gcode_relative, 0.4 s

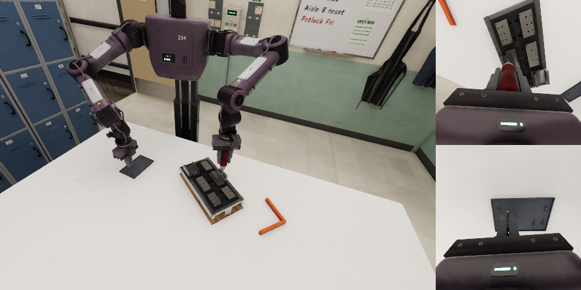R 452 -171 41, 0 0 -100, -96 29 0, 2. L 502 290 188, 1 0 -100, 24 -97 0, 33. Base. Camera 1137 272 753, -79 -2 -61, -9 99 9

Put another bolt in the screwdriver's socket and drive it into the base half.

T1 G91 G1 X0.1 Y1.1 Z0.2 A0.3 B-0.4 C1.0 S0.0
T2 G91 G1 X0.5 Y0.2 Z1.4 A0.0 B0.0 C0.0 S23.4
